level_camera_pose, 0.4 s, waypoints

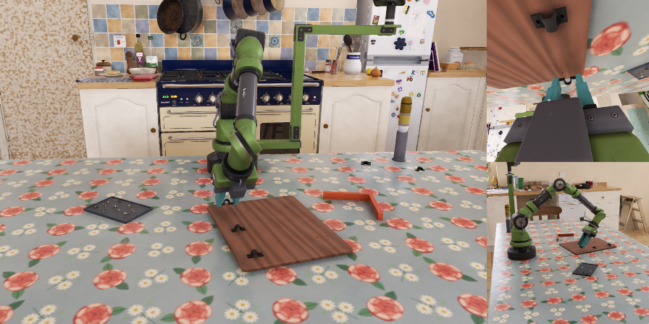R -37 384 895, -19 80 57, -95 0 -31, 31. Camera 433, 0 31 95, 100 -1 0
R491596474481580557405500469031

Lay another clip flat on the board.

R491598474481580557405500469022
